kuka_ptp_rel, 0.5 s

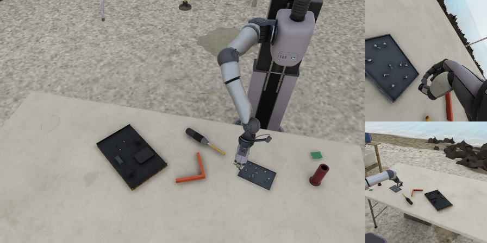R joints 97 28 47 76 72 42 -104, 600 -146 51, -15 0 -99, 97 -21 -15, 0, tips 15 34 90, 16 45 91, 6 37 57, -8 34 51. Torso joints 783. Base. Camera 1311 -244 1125, -64 -15 -76, -21 98 -1

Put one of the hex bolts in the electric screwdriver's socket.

PTP_REL {A1 0.76, A2 4.58, A3 -1.10, A4 -0.68, A5 5.88, A6 4.61, A7 0.83}
